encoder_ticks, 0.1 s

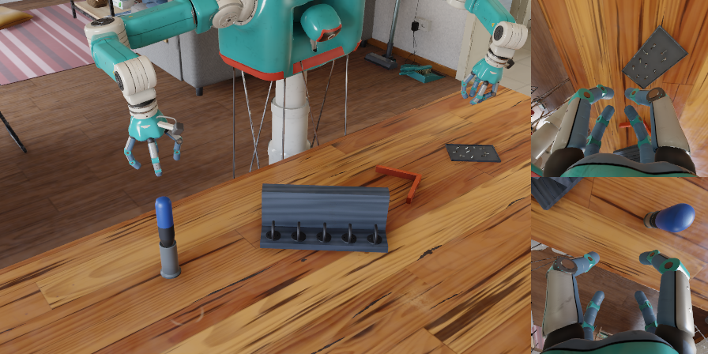R joints -35 78 38 94 90 -96 107, 223 -655 1003, 0 13 -99, -50 -86 -11, 74, tips 0 -44 123, 43 0 124, 0 43 124, -43 0 123. L joints 66 51 -67 78 -86 95 74, 470 292 939, -30 -4 -95, 77 58 -27, 26, tips 0 19 123, 19 0 123, 0 -20 123, -19 0 123. Torso joints 511. Base. Camera 1240 -1269 1702, -62 57 -54, 68 73 0
1651,2933,2482,3114,3076,951,3267,74,0,-44,123,43,0,124,0,43,124,-43,0,123,2793,2632,1287,2933,1075,3127,2887,26,0,19,123,19,0,123,0,-20,123,-19,0,123,511,0,0,2048

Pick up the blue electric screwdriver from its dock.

1754,3004,2367,3032,3070,985,3195,76,0,-45,123,45,0,123,0,44,123,-44,0,123,2794,2632,1287,2932,1075,3128,2887,26,0,20,123,19,0,123,0,-20,123,-19,0,123,511,0,0,2048
